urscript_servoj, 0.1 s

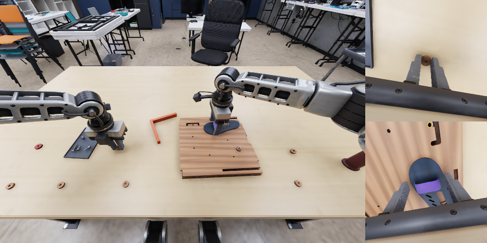R joints 79 32 -90 89 -99 84 -35, 482 -134 806, 1 0 -100, 100 4 1, 69. L joints 95 56 -118 111 -96 67 -124, 395 253 779, 0 0 -100, 0 -100 0, 19. Torso joints 343. Base. Head 0 47. Camera 120 0 1216, 68 0 -73, 0 -100 0
servoj([1.3830, 0.5629, -1.5694, 1.5500, -1.7325, 1.4677, -0.6117]) # right
rq_move(95) # right
servoj([1.6602, 0.9794, -2.0597, 1.9403, -1.6789, 1.1657, -2.1704]) # left
rq_move(210) # left
set_torso([0.343])
set_base([0.000, 0.000, 0.0000])
set_head([-0.0003, 0.8188])

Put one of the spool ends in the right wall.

servoj([1.3998, 0.6218, -1.5512, 1.6110, -1.7162, 1.4946, -0.6138]) # right
servoj([1.6997, 0.9303, -2.0248, 1.9579, -1.6347, 1.2171, -2.1200]) # left
rq_move(223) # left
set_torso([0.346])
set_base([0.000, 0.000, 0.0001])
